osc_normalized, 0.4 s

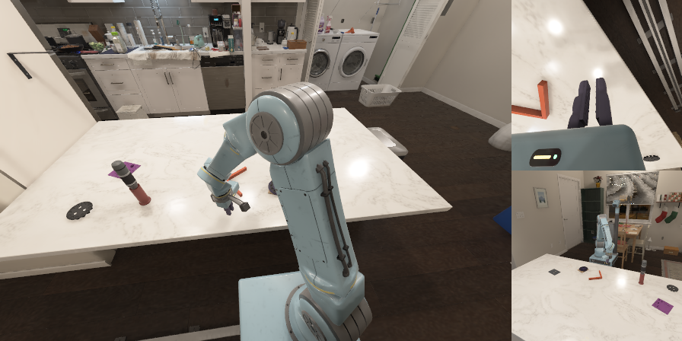R 384 231 837, -6 -12 -99, -89 46 0, 10. Base. Camera 21 175 1397, 71 -8 -70, -12 -99 0

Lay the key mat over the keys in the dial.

[0.000, 0.000, 0.000, 0.000, 0.000, 0.000, 0.72, 0.001, 0.606, -0.002]
